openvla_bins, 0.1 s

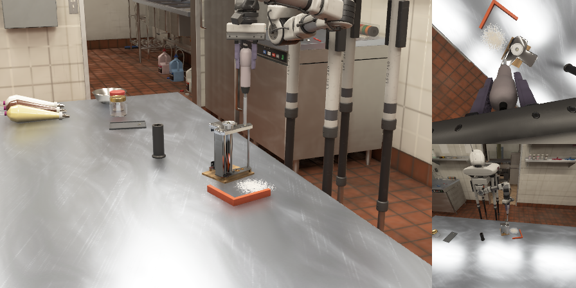R 88 -234 1732, -1 98 20, -99 -4 15, 35. Base. Camera 648, -1 -95 -30

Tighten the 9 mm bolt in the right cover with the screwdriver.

130 128 126 131 128 130 58 128 128 128
